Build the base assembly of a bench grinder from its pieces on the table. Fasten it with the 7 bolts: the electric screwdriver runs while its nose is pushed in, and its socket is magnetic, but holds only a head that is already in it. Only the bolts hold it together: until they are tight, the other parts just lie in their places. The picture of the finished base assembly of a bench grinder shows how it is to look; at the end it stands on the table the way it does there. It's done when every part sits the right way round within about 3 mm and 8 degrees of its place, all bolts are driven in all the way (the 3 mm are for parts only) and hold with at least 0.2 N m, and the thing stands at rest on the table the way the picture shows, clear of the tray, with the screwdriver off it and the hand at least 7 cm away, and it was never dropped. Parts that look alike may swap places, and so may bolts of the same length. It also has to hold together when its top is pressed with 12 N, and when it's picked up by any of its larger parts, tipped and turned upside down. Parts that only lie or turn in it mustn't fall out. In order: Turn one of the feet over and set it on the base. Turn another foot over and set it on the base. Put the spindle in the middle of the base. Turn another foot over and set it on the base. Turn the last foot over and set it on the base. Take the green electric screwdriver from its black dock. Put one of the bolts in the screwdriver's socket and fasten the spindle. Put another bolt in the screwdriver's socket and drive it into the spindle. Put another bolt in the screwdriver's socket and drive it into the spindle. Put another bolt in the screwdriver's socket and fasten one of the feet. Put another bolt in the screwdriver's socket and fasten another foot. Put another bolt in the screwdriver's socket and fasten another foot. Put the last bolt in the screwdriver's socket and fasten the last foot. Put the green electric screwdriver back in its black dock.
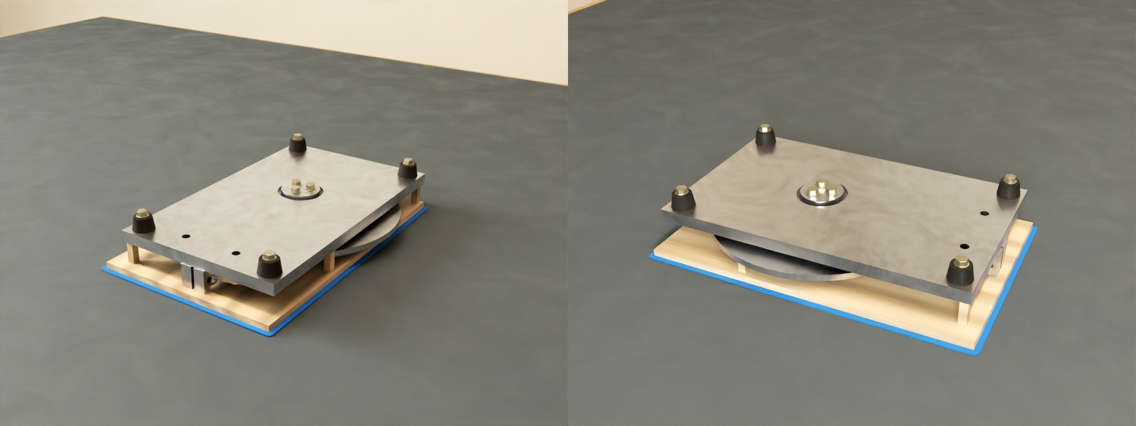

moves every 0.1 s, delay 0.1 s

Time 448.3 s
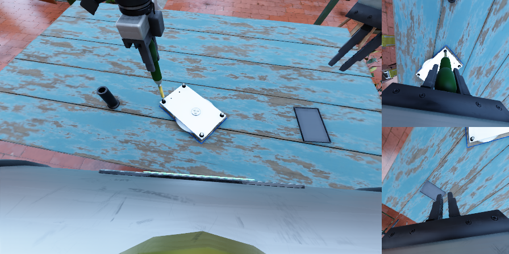C565 R580554312500600500428500569013e623525261 L473568330501600500516500599034e407506300 E504564

hold
L500500500
L500501500
L500502499
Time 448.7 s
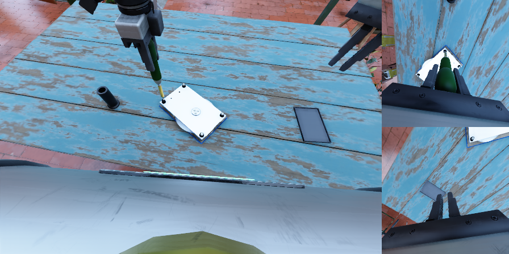C565 R580554313500600500428500569013e623525261 L473568330501600500516499599034e407506300 E504564

L500503499
L499504500
L500499500
hold
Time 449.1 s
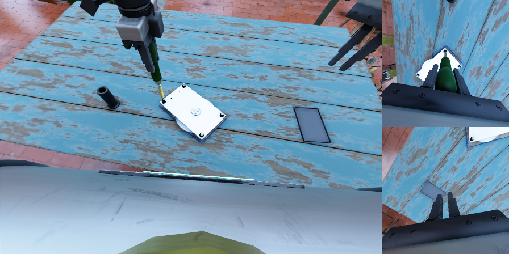C565 R580554313500600500428500569013e623525261 L473569330502600501516499599034e406506300 E504564

hold
hold
hold
hold
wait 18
